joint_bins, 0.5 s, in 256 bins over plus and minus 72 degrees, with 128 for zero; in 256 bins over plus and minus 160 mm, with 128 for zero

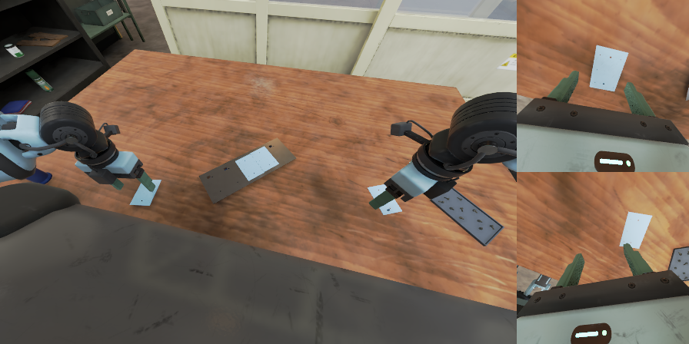R joints 125 56 -97 123 -89 86 22, 428 -242 873, -1 0 -100, 71 -71 -1, 72. L joints 124 89 -108 129 -96 82 50, 337 406 809, -8 -1 -100, 17 -99 0, 84. Torso joints 358. Base. Camera 198 15 1244, 51 12 -85, 22 -97 0

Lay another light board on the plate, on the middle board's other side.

128 128 128 128 128 128 128 166 121 123 125 125 123 120 131 194 128 128 128 128
